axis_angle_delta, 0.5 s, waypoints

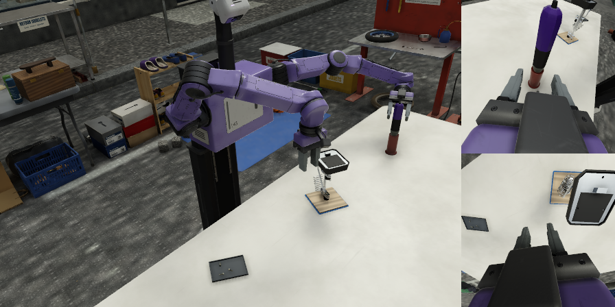R 490 -66 1001, -2 -1 -100, 23 97 -1, 36. L 475 572 904, 36 -84 -41, -92 -40 0, 60. Base. Camera 1079 -856 1700, -65 52 -55, 67 74 -9

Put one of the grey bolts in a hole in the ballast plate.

right position: -1.5 -12.6 -6.6; rotation: -0.03 0.15 0.99 15.8; gripper: 1.9
left position: 0.0 0.0 0.0; rotation: 0.90 0.28 -0.32 0.1
base: 0.0 0.0 0.1
